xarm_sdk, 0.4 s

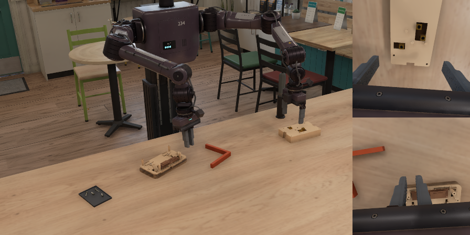R 585 -162 884, 10 3 -99, 35 -94 1, 15. L 558 372 866, 0 0 -100, 100 -5 0, 110. Base. Camera 1922 -787 1662, -84 36 -41, 42 91 -5
right.set_servo_cartesian([585.0, -162.3, 884.4, 179.5, -6.0, 20.3])
right.set_gripper_position(115)
left.set_servo_cartesian([558.3, 372.2, 866.4, 180.0, 0.2, 87.3])
left.set_gripper_position(850)
base.move(0.0, 0.0, 0.0)

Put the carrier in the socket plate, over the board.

right.set_servo_cartesian([585.1, -162.0, 884.4, 179.6, -5.9, 20.2])
left.set_servo_cartesian([563.5, 445.3, 852.1, 180.0, 0.2, 87.4])
base.move(-0.1, -0.2, 0.0)
